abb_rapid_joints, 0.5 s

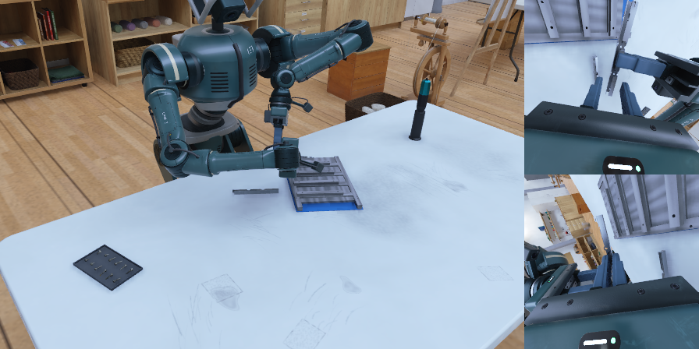R joints 58 20 -56 74 -62 97 8, 410 -1 888, -62 63 -46, 33 -32 -89, 6. L joints 111 24 -109 128 -108 57 -23, 366 -17 904, 34 -33 -88, 62 -62 47, 32. Torso joints 311. Base. Camera 1356 -873 1575, -67 54 -50, 62 79 3
T_ROB_R: MoveAbsJ [58.3,19.7,-55.8,74.5,-61.8,97.3,8.1], vmax, fine, tool0;
T_ROB_R: g_MoveTo 5.6;
T_ROB_L: MoveAbsJ [111.0,23.6,-109.0,128.3,-107.9,56.6,-22.6], vmax, fine, tool0;
T_ROB_L: g_MoveTo 32.4;
Set_torso [310.9];
Set_base [0.0,0.0,0.0];

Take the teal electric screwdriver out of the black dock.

T_ROB_R: MoveAbsJ [61.1,20.2,-57.4,74.9,-65.9,97.5,7.3], vmax, fine, tool0;
T_ROB_R: g_MoveTo 0.0;
T_ROB_L: MoveAbsJ [117.8,41.1,-107.8,133.9,-93.2,59.1,-35.3], vmax, fine, tool0;
T_ROB_L: g_MoveTo 58.2;
Set_torso [309.9];
Set_base [-0.1,0.1,0.0];
